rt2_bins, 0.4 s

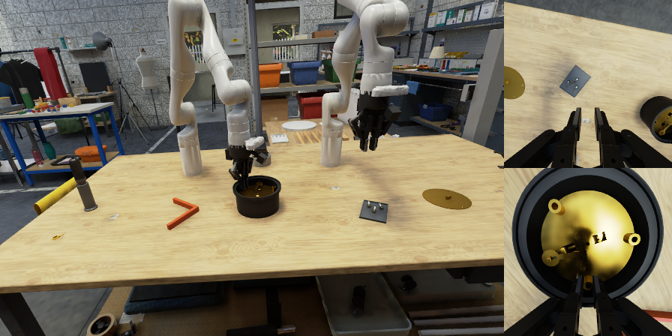R 375 -75 91, 0 0 -100, 87 -49 0, 14. L 491 304 249, 1 0 -100, 16 -99 0, 20. Camera 1205 -25 501, -92 -2 -40, 1 100 -7

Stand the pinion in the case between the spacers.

0 128 128 128 128 128 128 170 128 128 128 128 128 128 196
